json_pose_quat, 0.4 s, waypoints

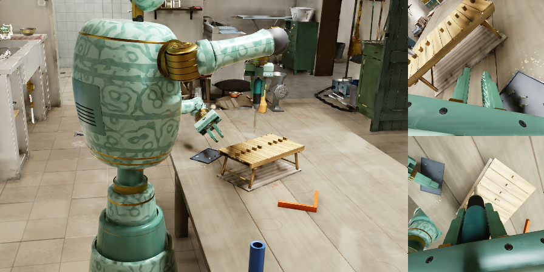R 530 -133 1069, 0 1 -100, 69 -73 0, 31. L 447 -2 860, -16 -89 -43, -59 43 -68, 20. Base. Camera -815 -1275 1507, 64 69 -34, 74 -67 2
{"right": {"position": [0.530, -0.133, 1.069], "rotation": [0.003, -0.929, -0.370, -0.002], "gripper": 0.031}, "left": {"position": [0.447, -0.002, 0.860], "rotation": [0.233, 0.226, -0.814, 0.481], "gripper": 0.020}, "base": [0.000, 0.000, 0.000]}

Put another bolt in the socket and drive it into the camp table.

{"right": {"position": [0.540, -0.147, 1.068], "rotation": [0.002, -0.924, -0.382, -0.001], "gripper": 0.000}, "left": {"position": [0.442, 0.005, 0.855], "rotation": [0.041, -0.080, -0.893, 0.440], "gripper": 0.024}}
